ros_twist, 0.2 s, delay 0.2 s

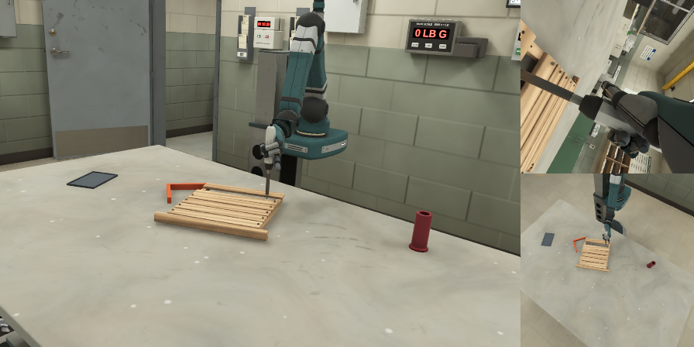R 192 -548 157, -34 -88 -34, 91 -40 10, 0, tips 65 96 79, 22 32 68, 4 34 59. Base. Camera 977 -1580 501, -57 77 -29, 79 60 6

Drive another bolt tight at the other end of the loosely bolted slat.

twist: {linear: {x: 0.008, y: -0.014, z: 0.012}, angular: {x: 0.00, y: 0.00, z: 0.00}}
gripper: {position: 0.000}
thumb: {thumb_x: 0.000, thumb_y: 0.000, thumb_z: 0.000}
index: {index_x: 0.000, index_y: 0.000, index_z: 0.000}
middle: {middle_x: 0.000, middle_y: 0.000, middle_z: 0.000}
cmd_vel: {linear: {x: 0.000, y: 0.000}, angular: {z: 0.00}}
